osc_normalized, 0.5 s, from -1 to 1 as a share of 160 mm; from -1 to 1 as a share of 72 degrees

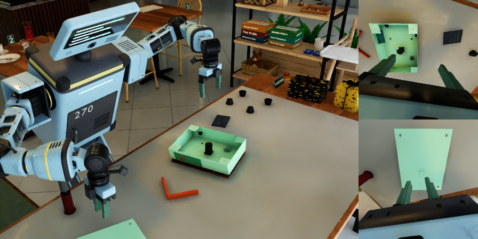R 525 -308 185, -1 -8 -100, 100 -9 0, 34. L 399 446 296, 0 0 -100, 0 100 0, 110. Base. Camera 1343 -805 1060, -58 64 -51, 75 66 -4

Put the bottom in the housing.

[0.014, -0.241, -0.221, -0.008, -0.002, -0.164, 0.37, 0.000, 0.000, 0.000, 0.000, 0.000, 0.000, -1.00, 0.000, 0.000, 0.000]
